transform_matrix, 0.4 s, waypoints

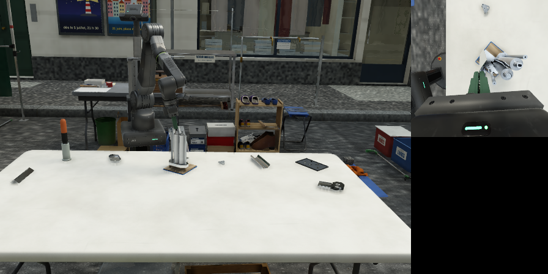R 495 125 971, -5 21 -98, 100 -5 -6, 2. Base. Camera 2321 -213 1518, -92 25 -31, 26 97 2
matrix: 0.057 0.997 -0.051 0.495 0.977 -0.045 0.206 0.125 0.203 -0.062 -0.977 0.971; gripper: 0.002
base: 0.000 0.000 0.000

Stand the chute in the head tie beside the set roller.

matrix: 0.059 0.997 -0.049 0.501 0.977 -0.047 0.207 0.125 0.204 -0.060 -0.977 0.970; gripper: 0.000
